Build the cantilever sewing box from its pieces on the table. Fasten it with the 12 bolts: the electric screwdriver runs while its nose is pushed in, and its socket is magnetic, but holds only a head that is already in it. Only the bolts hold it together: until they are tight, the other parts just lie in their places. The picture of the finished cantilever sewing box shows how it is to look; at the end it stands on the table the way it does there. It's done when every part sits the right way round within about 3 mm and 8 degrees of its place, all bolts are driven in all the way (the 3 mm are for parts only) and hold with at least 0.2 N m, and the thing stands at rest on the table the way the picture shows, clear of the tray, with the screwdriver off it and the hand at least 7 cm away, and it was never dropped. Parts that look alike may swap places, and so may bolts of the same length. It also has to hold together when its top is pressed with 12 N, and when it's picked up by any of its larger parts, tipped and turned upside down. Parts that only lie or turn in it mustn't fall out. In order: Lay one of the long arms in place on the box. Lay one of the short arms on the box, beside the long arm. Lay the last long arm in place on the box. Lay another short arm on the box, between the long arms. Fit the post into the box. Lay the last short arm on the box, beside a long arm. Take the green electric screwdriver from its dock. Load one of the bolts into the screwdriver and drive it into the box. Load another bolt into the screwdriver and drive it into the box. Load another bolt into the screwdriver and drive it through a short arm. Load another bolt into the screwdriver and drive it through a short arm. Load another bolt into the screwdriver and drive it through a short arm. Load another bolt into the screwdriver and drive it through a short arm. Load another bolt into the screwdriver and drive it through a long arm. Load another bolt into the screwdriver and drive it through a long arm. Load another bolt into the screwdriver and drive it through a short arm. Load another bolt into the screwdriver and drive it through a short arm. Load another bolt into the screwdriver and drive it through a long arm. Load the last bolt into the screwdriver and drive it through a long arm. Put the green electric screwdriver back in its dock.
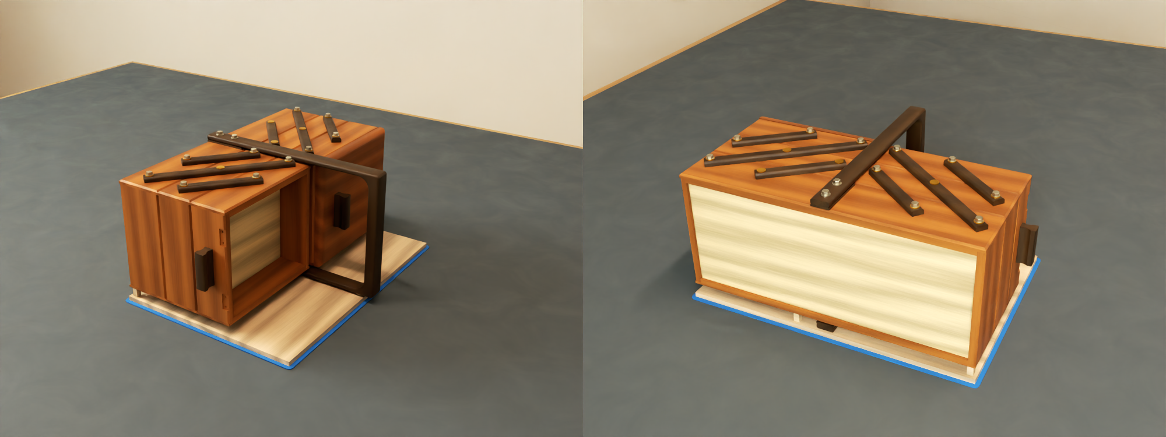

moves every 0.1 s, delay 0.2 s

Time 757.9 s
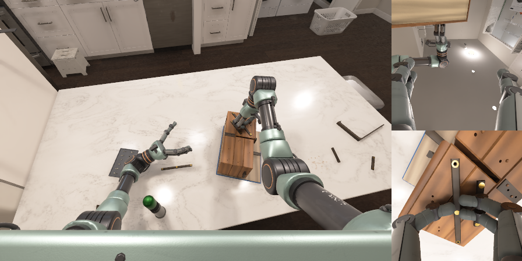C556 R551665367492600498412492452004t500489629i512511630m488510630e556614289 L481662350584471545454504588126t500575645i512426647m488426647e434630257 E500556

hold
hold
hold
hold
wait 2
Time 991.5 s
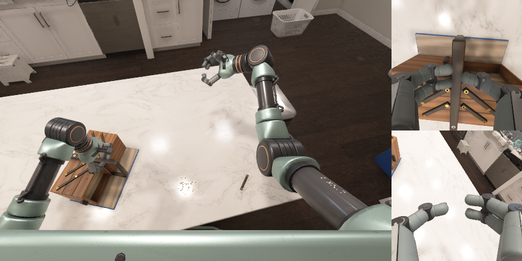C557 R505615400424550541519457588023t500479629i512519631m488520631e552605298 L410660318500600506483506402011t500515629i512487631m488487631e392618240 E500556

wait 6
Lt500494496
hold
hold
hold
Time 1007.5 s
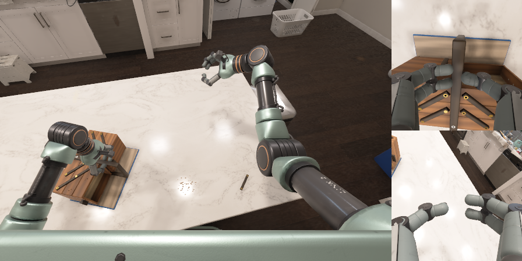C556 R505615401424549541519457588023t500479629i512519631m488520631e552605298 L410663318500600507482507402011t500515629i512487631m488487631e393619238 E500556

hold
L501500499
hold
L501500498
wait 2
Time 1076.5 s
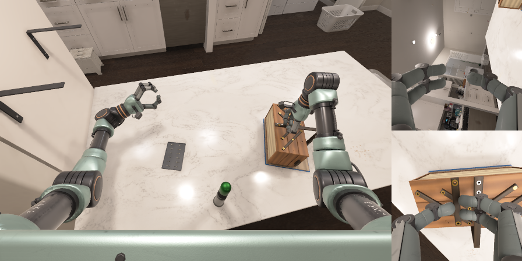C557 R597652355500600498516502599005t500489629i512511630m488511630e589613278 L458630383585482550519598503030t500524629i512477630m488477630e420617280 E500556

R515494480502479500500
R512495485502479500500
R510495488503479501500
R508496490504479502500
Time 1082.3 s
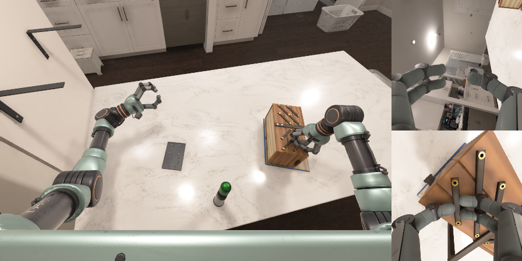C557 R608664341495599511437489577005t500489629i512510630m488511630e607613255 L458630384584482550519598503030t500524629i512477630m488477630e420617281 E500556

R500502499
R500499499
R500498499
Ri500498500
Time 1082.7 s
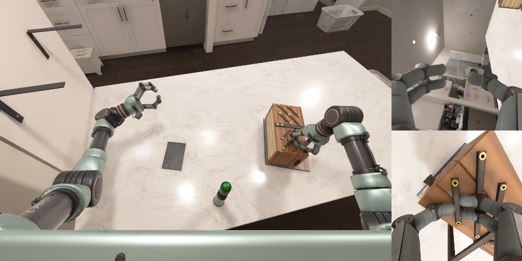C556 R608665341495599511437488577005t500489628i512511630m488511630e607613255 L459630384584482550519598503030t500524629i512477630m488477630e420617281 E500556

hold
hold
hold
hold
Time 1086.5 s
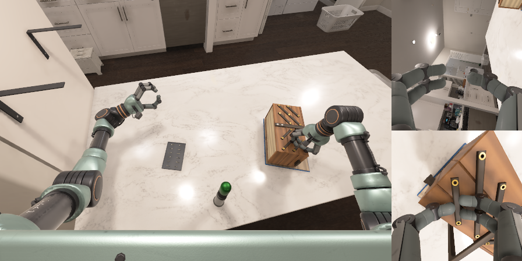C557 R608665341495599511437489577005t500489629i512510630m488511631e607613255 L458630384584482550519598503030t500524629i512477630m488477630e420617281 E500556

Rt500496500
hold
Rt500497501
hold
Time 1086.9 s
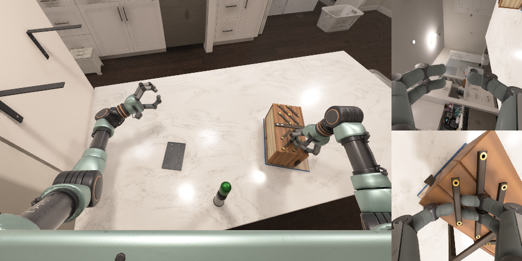C556 R608665341495599511437489577011t500486628i512514631m488514631e607613254 L458630384584482550519598503030t500524629i512477630m488477630e420617281 E500556

hold
Rt500498501
R500499499
Rt500498501
Rt500498501
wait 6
Rt500499501
hold
hold
hold
hold
Rt500500501
hold
hold
hold
hold
hold
Rt500498501i500501500m500501500
hold
R499499499t500497501i500502500m500502500
R499498499
R500496499t500496501i500502500m500502500
R500492500
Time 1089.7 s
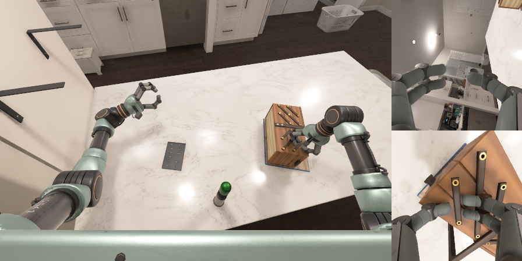C556 R608665341495599511437489577016t500483629i512516631m488516631e607613254 L458630384584482550519598503030t500524629i512477630m488477630e420617281 E500556

R500488501t500498500i500502500m500502500
R500485500
R500483499i500502500
R499483499
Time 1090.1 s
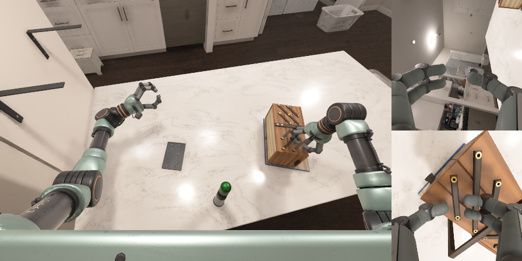C557 R608661341495599511437489577021t500480630i512518631m488518631e608612255 L458630384584482550519598503030t500524629i512477630m488477630e420617281 E500556

R499484499
R499488498
R499492498
R500496499
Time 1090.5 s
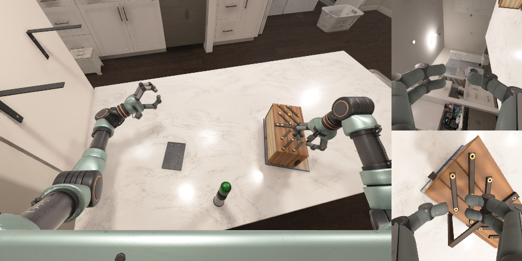C557 R608655341495599511437489577022t500480630i512519631m488519631e610610255 L458630384584482550519598503030t500524629i512477630m488477630e420617281 E500556

hold
hold
hold
hold
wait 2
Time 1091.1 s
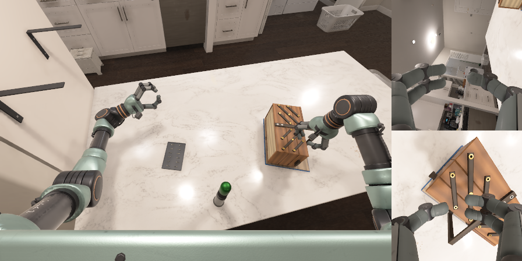C557 R608653341495599511437489577022t500480630i512519631m488519631e611609255 L458630384584482550519598503030t500524629i512477630m488477630e420617281 E500556

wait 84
Rt500496504i500504504m500505504
Rt500482513i500519513m500519513
Rt500461517i500539517m500539517
Rt500456512i500543512m500543512
Rt500466504i500536503m500536503
Rt500480498m500520498
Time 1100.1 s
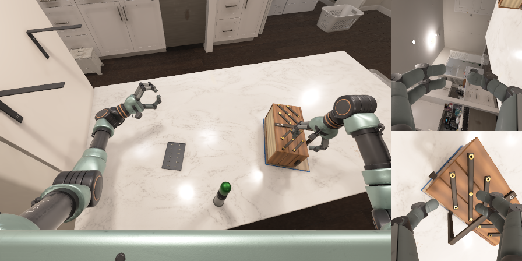C557 R608653341495599511437489577076t500453646i512546647m488546647e611609255 L458630384584482550519598503030t500524629i512477630m488477630e420617281 E500556

Ri500509498
hold
hold
hold
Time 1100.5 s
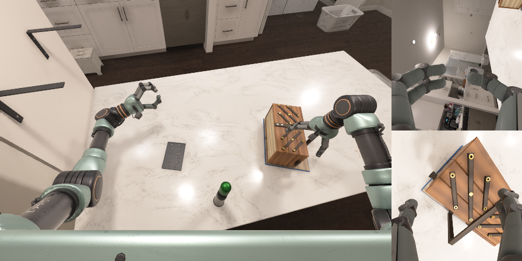C557 R608653341495599511437489577126t500426646i512573647m488573647e611609255 L458630384584482550519598503030t500524629i512477630m488477630e420617281 E500556

hold
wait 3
R500491498
R500480498
R494474496498501504500
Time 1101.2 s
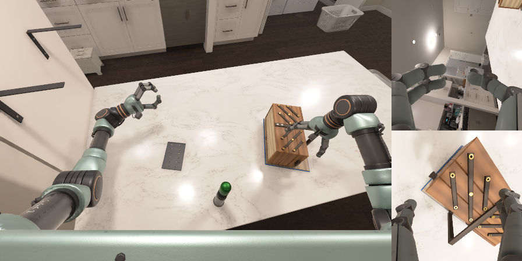C557 R608653341495599511437489577126t500425645i512574647m488574647e611609255 L458630384584482550519598503030t500524629i512477630m488477630e420617281 E500556

R485474491496502510500
R476482484493503516500
R470497479490504522500
R466507476489506525500
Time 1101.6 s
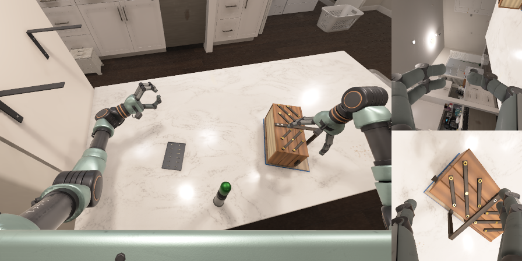C557 R605644339488599508439487578126t500425645i512574647m488574647e615605256 L458630384584482550519598503030t500524629i512477630m488477630e420617281 E500556

R465511475489506525500
R463511474489506525500
R460509474489506525500
R460507473490506524500
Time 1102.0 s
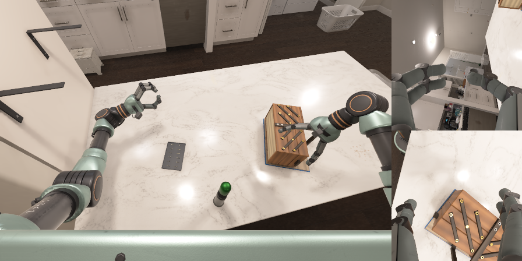C557 R591646330456590495451481585126t500425645i512574647m488574647e616604252 L458630384584482550519598503030t500524629i512477630m488477630e420617281 E500556

R461507473491506522500
R460509470490507522500
R460510470490507521500
R461510470491506521500
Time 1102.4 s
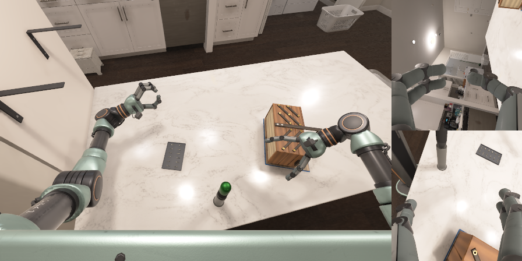C557 R573650318427568489467480592126t500425645i512574647m488574647e615608244 L458630384584482550519598503030t500524629i512477630m488477630e420617281 E500556

R461511470491507522500
R462511471490508523500
R465509472490508522500
R468506474492507519500
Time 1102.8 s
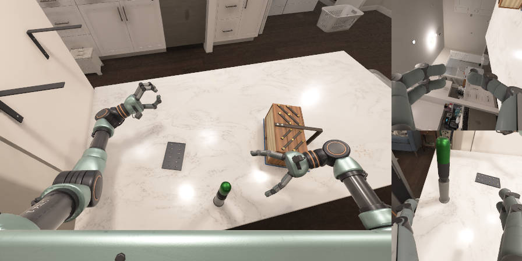C556 R555654305409539489482485597126t500425645i512574647m488574647e608614233 L458630384584482550519598503030t500524629i512477630m488477630e420617281 E500556

R473504477493507515500
R478502483495506512500
R483502488496504509500
R489502493497502506500
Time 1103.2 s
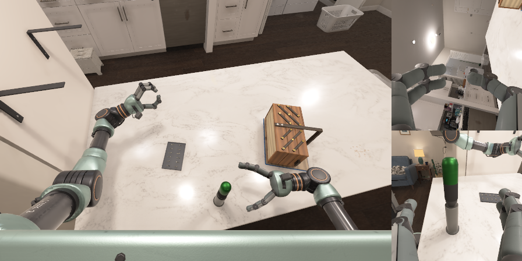C556 R542656296401513496495494600126t500425645i512574647m488574647e597620222 L458630384584482550519598503030t500524629i512477630m488477630e420617281 E500556

hold
hold
hold
R500499498
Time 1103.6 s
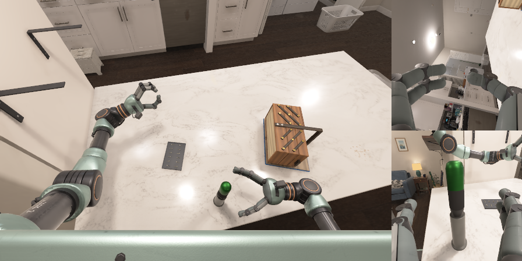C556 R536657292400501501501500600126t500425645i512574647m488574647e592622218 L459630384584482550519598503030t500524629i512477630m488477630e420617281 E500556

hold
hold
hold
hold
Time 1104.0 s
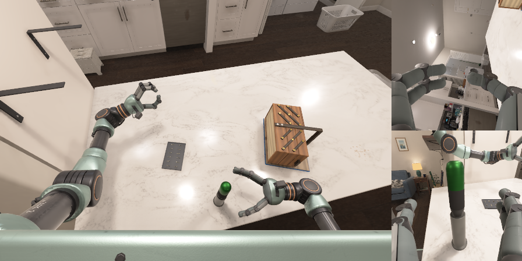C556 R536657291400501501501500600126t500425645i512574647m488574647e592622218 L459630384584482550519598503030t500524629i512477630m488477630e420617281 E500556

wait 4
R497499500
R490499501
R480499501
R468499501
R461499501
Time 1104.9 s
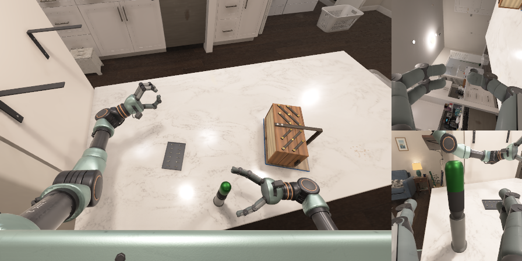C556 R534657292400501501501500600126t500425645i512574647m488574647e591623218 L458630384584482550519598503030t500524629i512477630m488477630e420617281 E500556

R458499500
R459499500
R466499499
R473499499
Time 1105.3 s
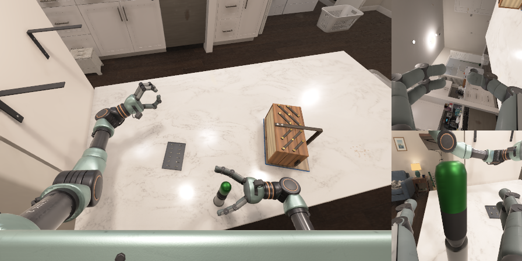C556 R516657292400501501501500600126t500425645i512574647m488574647e577627217 L459630384584482550519598503030t500524629i512477630m488477630e420617281 E500556

R482500499
R488500500
R494500500
R497500500
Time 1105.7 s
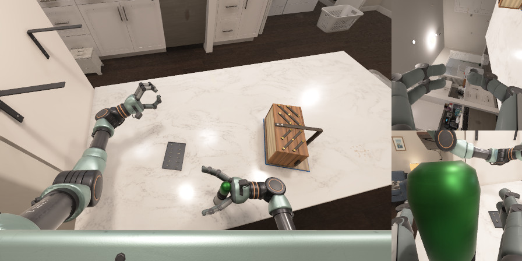C556 R506657293400501501501500600126t500425645i512574647m488574647e565629216 L459630384584482550519598503030t500524629i512477630m488477630e421617281 E500556

hold
hold
hold
hold
hold
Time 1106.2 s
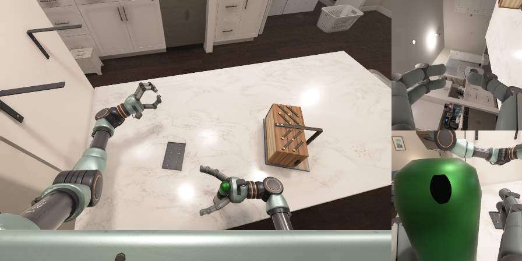C556 R504657293400501501501500600126t500425645i512574647m488574647e563630216 L459630384584482550519598503030t500524629i512477630m488477630e420617281 E500556

hold
Rt500509503i500472506m500471506
Rt500530507i500413489m500413488
Rt500561500i500389441m500389441
Rt500565491i500422391m500422391
Ri500497381m500496381
Rt500527489m500524415
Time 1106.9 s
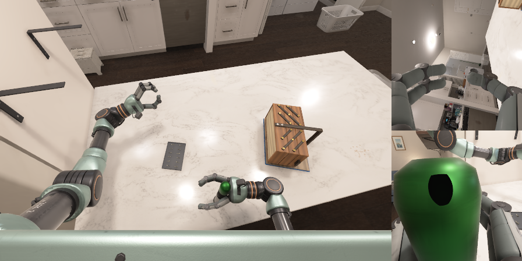C556 R504658293400501501501500600025t500455652i512497640m488496640e563630216 L459630384584482550519598503030t500524629i512477630m488477630e420617281 E500556

Rt500521491i500539430m500534429
Rt500520493i500545431m500540428
Rt500518495i500550432m500546428
Ri500553432m500550429
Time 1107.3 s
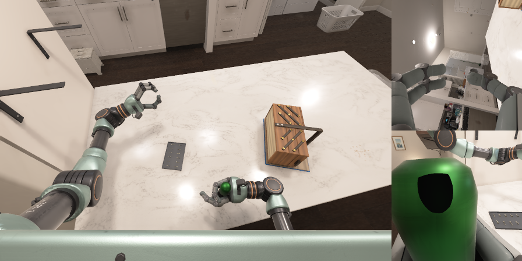C556 R504658293400501501501500600000t500484643i512460589m488460591e563630216 L459630384584482550519598503030t500524629i512477630m488477630e421617281 E500556

Ri500553440m500547429
R500499499i500544457m500540444
Rt500507498i500545458m500540455
Rt500507497m500543455
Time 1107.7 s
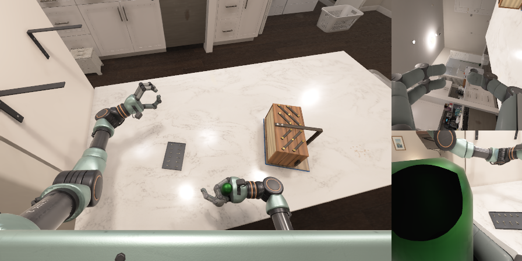C556 R504657293400501501501500600000t500496640i512467562m488466564e563630217 L459630384584482550519598503030t500524629i512477630m488477630e421617281 E500556

Rt500508497i500545459m500544456
Rt500510496
Rt500510496
Rt500511495i500543459
Rt500512495i500544459
Rt500512495i500542458
Rt500513494i500544459
Rt500514494i500542459
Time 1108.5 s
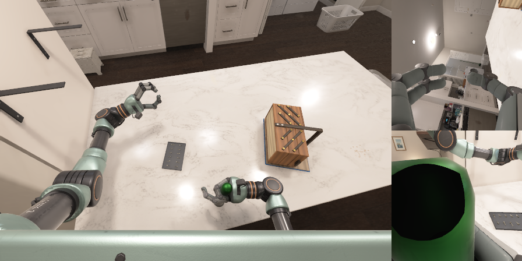C556 R504657293400501501501500600000t500500638i512468561m488467563e563630216 L459630384584482550519598503030t500524629i512477630m488477630e421617281 E500556

Rt500515493i500544459
Rt500515493i500542459
Rt500516493i500541459
Rt500516492i500544459
Rt500516492i500543459
Rt500517491i500541460
Ri500541459
Ri500543460
Rt500516491
Ri500542459
Ri500541460
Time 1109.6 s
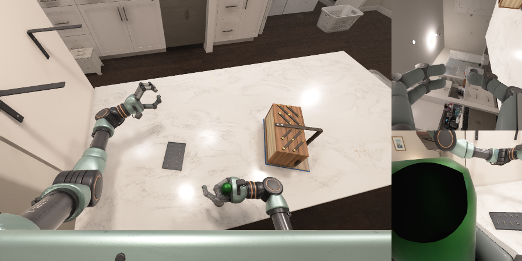C556 R504657293400501501501500600000t500506636i512469561m488468563e563630216 L459630384584482550520598503030t500524629i512477630m488477630e421617281 E500556

Rt500516491
Ri500540458
Ri500543460
Rt500516491
Ri500542459
Ri500541460
hold
Ri500540458
Ri500543460
hold
Ri500542459
Ri500541460
Rt500515492
Ri500540458
Ri500543460
hold
Ri500542459
Ri500541460
Rt500515492
Ri500540458
Ri500543460
hold
Rt500514492i500542459
Ri500541460
R501497499
R501493499i500540458
R501487499i500543460
R501481499
R501473499i500542459
R500467499t500513493i500541460
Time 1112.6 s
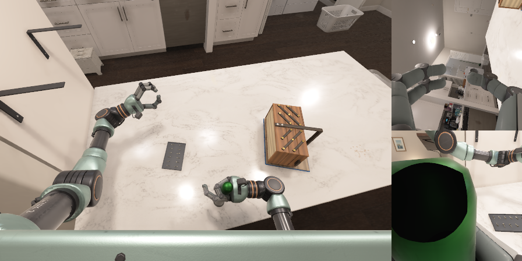C556 R504654293400501501501500600000t500506636i512469561m488468562e563630215 L459630384584482550519598503030t500524629i512477630m488477630e420617281 E500556

R499460499
R499454499i500540458
R499454500t500513494i500543460
R500457501
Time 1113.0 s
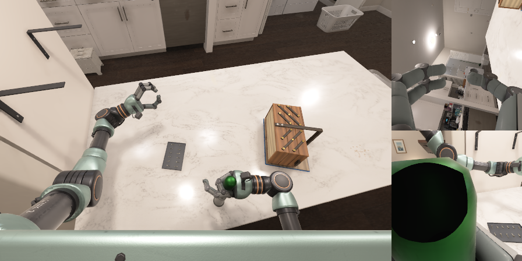C556 R504639293400501501501500600000t500506636i512469561m488468562e565628213 L459630384584482550519598503030t500524629i512477630m488477630e420617281 E500556

R501467501i500542459
R501477500i500541460
R500484499t500513493
R499488498i500540458
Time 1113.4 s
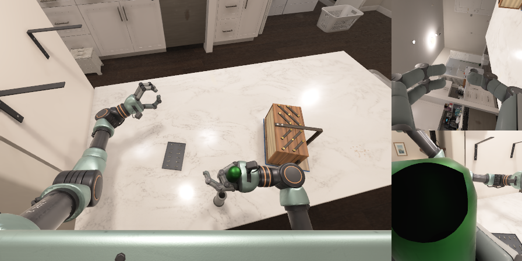C556 R504623293400501501501500600000t500505637i512469561m488468562e568628213 L459630384584482550519598503030t500524629i512477630m488477630e420617281 E500556

R500492498i500543460
hold
Ri500542459
Rt500513494i500541460
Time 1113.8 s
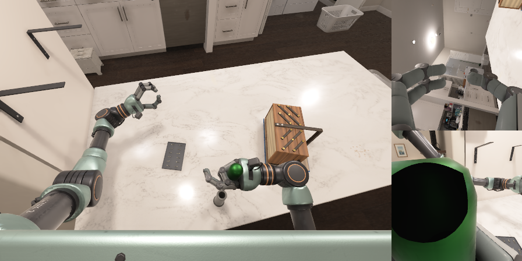C556 R504619293400500501501500600000t500506636i512469560m488468562e569628213 L459630384584482550519598503030t500524629i512477630m488477630e420617281 E500556

hold
Ri500540458
R500499499500500498500i500543460 B501496500
B504486499
Rt500513493i500542459 B507472498
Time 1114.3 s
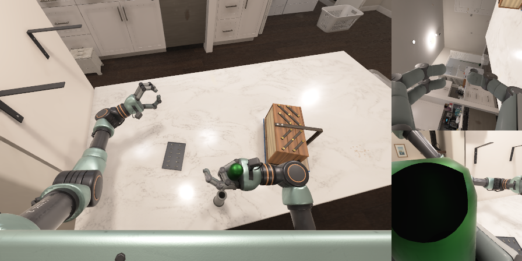C556 R504619293400500501501500600000t500505637i512469561m488468562e569628213 L459630384584482550519598503030t500524629i512477630m488477630e420617281 E500556

Ri500541460 B511459497
R508500500 B513450497
Ri500540458 B515443496
Ri500543460 B515441496
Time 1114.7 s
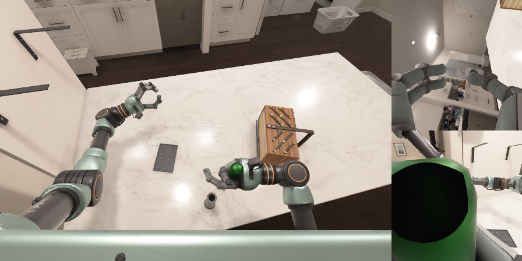C556 R505619294400501501501500600000t500505637i512469561m488468562e569628213 L460631384584482550520598503030t500524629i512477630m488477630e419617281 E500556

B515442496
Ri500542459 B513448496
Ri500541460 B512456497
B509467498
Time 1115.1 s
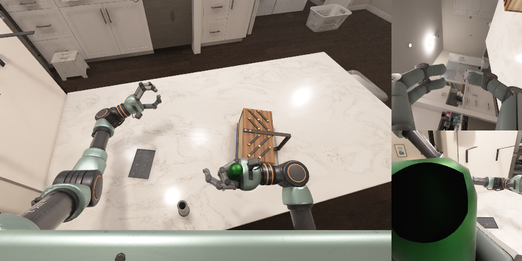C557 R504619293400501501501500600000t500505637i512469560m488468562e565628212 L458630384585482550519598503030t500524629i512477630m488477630e417617280 E500556

Ri500540458 B505480499
Ri500543460
hold
Ri500542459
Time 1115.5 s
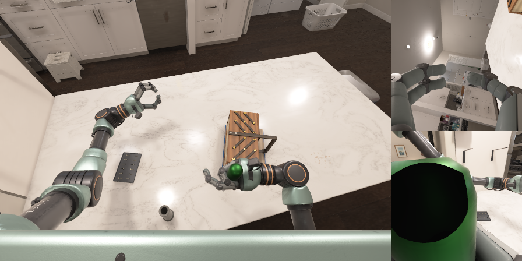C557 R503619293400501501501500600000t500505637i512469561m488468562e566628212 L458630383585482550519598503030t500524629i512477630m488477630e418617280 E500556

Ri500541460
hold
Ri500540458
Ri500543460
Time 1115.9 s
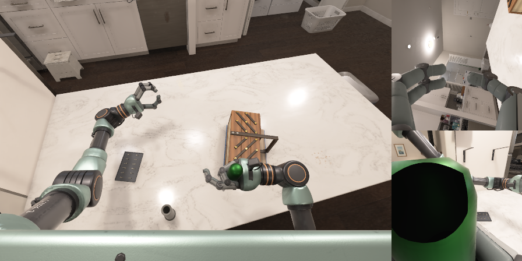C556 R504619293400501501501500600000t500505637i512469560m488468562e570628213 L459630384584482550520598503030t500524629i512477630m488477630e421617281 E500556

hold
Ri500542459
Ri500541460
hold
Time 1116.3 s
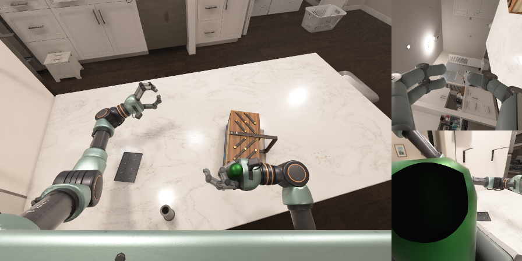C556 R504619293400501501501500600000t500505637i512469560m488468562e569628213 L459630384584482550519598503030t500524629i512477630m488477630e420617281 E500556

Ri500540458
Ri500543460
hold
Ri500542459
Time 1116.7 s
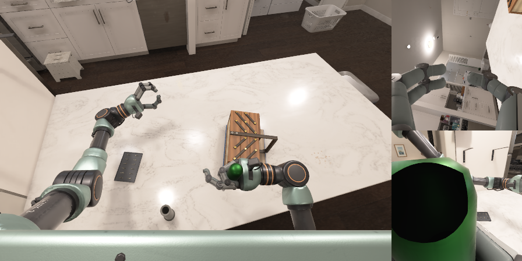C556 R504619293400501501501500600000t500505637i512469560m488468562e569628213 L459630384584482550519598503030t500524629i512477630m488477630e420617281 E500556

Ri500541460
hold
Ri500540458
Ri500543460
hold
Ri500542459
Ri500541460
hold
Ri500540458
Ri500543460
hold
Ri500542459
Ri500541460
hold
Ri500540458
Ri500543460
hold
Ri500542459
Ri500541460
hold
Ri500540458
Ri500543460
hold
Ri500542459
Ri500541460
hold
Ri500540458
Ri500543460
hold
Ri500542459
Ri500541460
hold
Ri500540458
Ri500543460
hold
Ri500542459
Ri500541460
hold
Ri500540458
Ri500543460
hold
Ri500542459
Ri500541460
hold
Ri500540458
Ri500543460
hold
Ri500542459
Ri500541460
hold
R501497503i500540458 L499501497498500501500t500499500i500501500m500501500
R502492513500502500500i500543460 L495505495493499502500
R503488523501503501500 L491509492489497504500t500498500
R503485531501503501500i500542459 L489513489485497506500t500496499i500503499m500503499
R502482536501504502500i500541460 L487515486483497506500t500492497i500505498m500506498
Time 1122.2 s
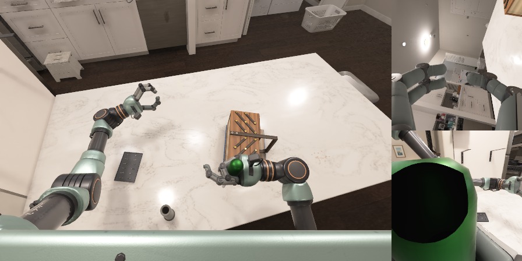C556 R504618296400501502502500600000t500505637i512469560m488468562e570629215 L458632383584485551518598498029t500523629i512478630m488477630e419618279 E500556

R502479541501505502500 L486517485481496507500t500488494i500509496m500509496
R503479542501506502500i500540458 L487517486481495507500t500490495i500509496m500509496
R504479542501506502500t500512494i500543460 L488517486481495507500t500493497i500507498m500507498
R505478542501505502500 L488517485481494507500t500498501i500503500m500503500
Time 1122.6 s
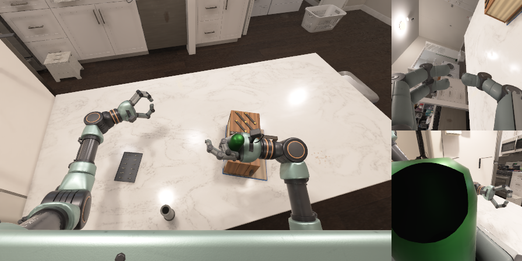C556 R506609314400496508508498600000t500505637i512469560m488468562e570631230 L452640377581510557508595471012t500513625i512484628m488484628e414622269 E500556

R506478542501505502500i500542459 L487517485481493506500t500508506i500495504m500495504
R506478543501506502500i500541460 L486517484481492507500t500508505i500495504m500495504
R506479543500506501500 L487517484482491507500
R506480542500506501500i500540458 L487517482482490507500t500501501i500500501m500500501
